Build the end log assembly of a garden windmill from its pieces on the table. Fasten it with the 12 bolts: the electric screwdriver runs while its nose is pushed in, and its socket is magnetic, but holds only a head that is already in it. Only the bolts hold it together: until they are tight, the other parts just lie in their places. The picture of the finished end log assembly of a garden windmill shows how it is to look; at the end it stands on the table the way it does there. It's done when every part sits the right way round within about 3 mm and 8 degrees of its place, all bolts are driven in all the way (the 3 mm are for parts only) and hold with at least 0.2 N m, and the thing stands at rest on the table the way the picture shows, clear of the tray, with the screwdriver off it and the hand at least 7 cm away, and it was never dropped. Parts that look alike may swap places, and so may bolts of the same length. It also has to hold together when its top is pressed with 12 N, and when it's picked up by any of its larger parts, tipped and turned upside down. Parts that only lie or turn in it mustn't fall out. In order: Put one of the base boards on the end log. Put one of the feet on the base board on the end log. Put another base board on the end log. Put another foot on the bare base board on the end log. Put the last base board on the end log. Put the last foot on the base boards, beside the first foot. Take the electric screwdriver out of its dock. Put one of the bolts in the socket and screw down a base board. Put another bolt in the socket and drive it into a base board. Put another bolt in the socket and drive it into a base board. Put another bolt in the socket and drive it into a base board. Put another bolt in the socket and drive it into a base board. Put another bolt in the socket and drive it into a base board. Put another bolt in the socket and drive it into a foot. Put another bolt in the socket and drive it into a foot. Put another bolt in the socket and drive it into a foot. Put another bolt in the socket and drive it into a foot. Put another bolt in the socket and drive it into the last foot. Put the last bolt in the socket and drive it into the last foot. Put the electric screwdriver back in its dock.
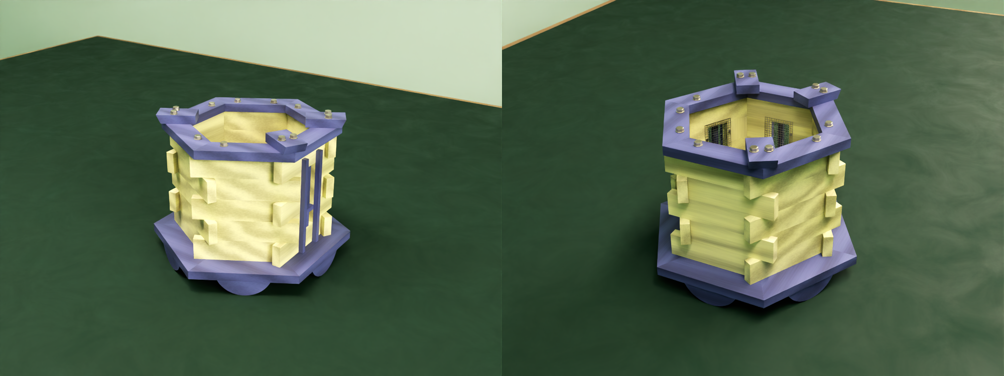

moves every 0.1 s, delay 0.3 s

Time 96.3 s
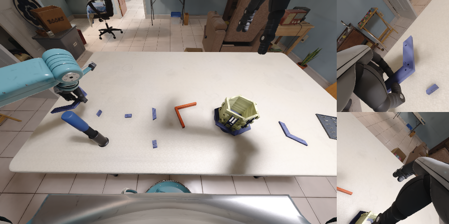C555 R550530323500600500500500600096t515488623i521606624m504606625e607525286 L409593328500600501595500468007t518468607i518438608m507455563e380546271 E500555

L547481504499531500500
L548486505500531499500
L550490505500530499500e514494515
L551495505500530499500
L552499506500531499500
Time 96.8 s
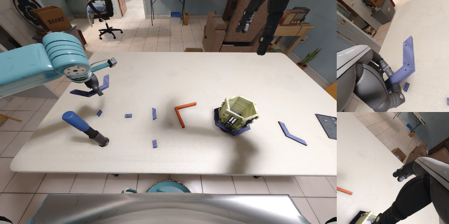C556 R547533324500600500499500600096t515488623i521606624m504606625e604528287 L430584330500600500564500423007t518468607i518438608m507455563e383545278 E500555

L552502506500531499500
L552501506500530499500
L552501506500530499500e521500516
L552500507500530499500
L551500507500530499500
